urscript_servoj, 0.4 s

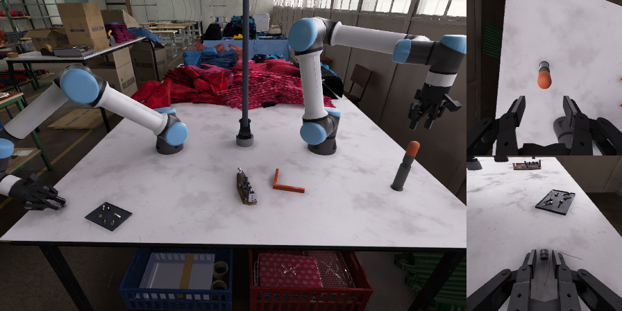R joints -59 50 73 66 63 17, 542 -750 22, 0 87 -50, 100 0 0, 27. L joints -54 -15 110 96 90 -39, 394 647 295, 0 0 -100, 26 -97 0, 60. Camera 1267 -17 686, -85 -3 -52, -3 100 -1
servoj([-1.0265, 0.8716, 1.2699, 1.1596, 1.1044, 0.2926]) # right
rq_move(176) # right
servoj([-0.9360, -0.2589, 1.9286, 1.6672, 1.5708, -0.6728]) # left
rq_move(75) # left

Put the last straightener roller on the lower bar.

servoj([-1.0271, 0.8674, 1.2677, 1.1529, 1.1049, 0.2922]) # right
